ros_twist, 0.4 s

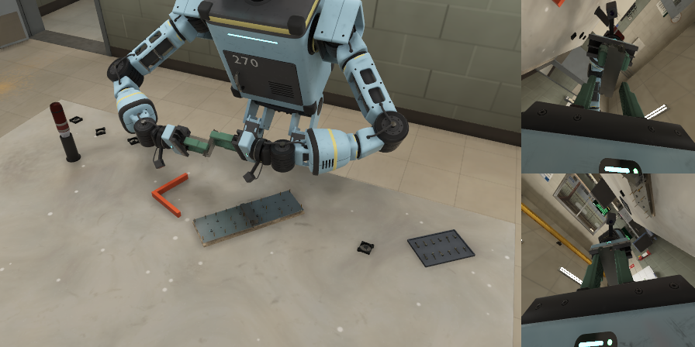R 471 -7 154, 0 100 0, -49 0 -87, 23. L 438 14 173, 1 -100 -1, 49 0 87, 41. Base. Camera 1347 579 921, -70 -33 -64, -42 91 0

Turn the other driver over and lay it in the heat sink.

right_twist: {linear: {x: 0.000, y: 0.000, z: 0.000}, angular: {x: 0.00, y: 0.00, z: 0.00}}
right_gripper: {position: 0.000}
left_twist: {linear: {x: 0.000, y: 0.000, z: 0.000}, angular: {x: 0.00, y: 0.00, z: 0.00}}
left_gripper: {position: 0.001}
cmd_vel: {linear: {x: 0.000, y: 0.000}, angular: {z: 0.000}}
